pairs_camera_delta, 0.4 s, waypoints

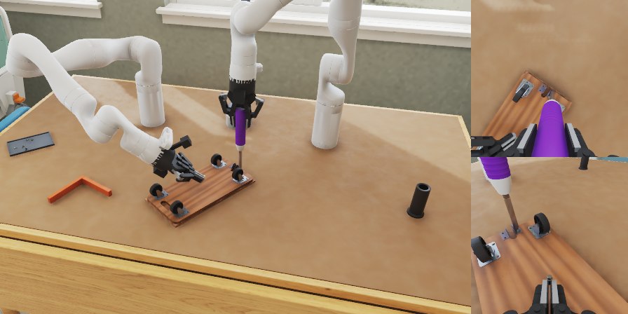R -119 58 1324, 76 47 45, 13 57 -81, 2. L 15 -111 1318, -4 82 57, 98 15 -16, 36. Camera 868, 0 -82 -57

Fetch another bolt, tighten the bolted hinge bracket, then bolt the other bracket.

R: position x=+2 y=+16 z=+10 rotation rx=+0.0 ry=+0.1 rz=+0.3 grip=-2 | L: position x=+0 y=+3 z=+2 rotation rx=-0.1 ry=-0.2 rz=+0.2 grip=-9
